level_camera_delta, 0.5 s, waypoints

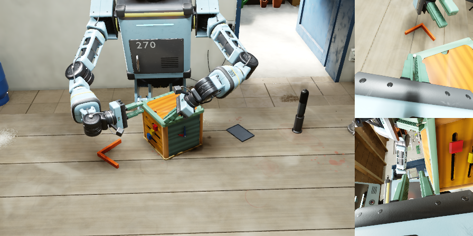R -168 807 1241, 84 -1 54, 1 100 1, 24. L -58 836 1194, -75 67 -2, -4 -2 100, 6. Base. Camera 1049, -1 57 82, 100 2 0

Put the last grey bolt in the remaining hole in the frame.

R500500500 L502503501500500500494 B500500500
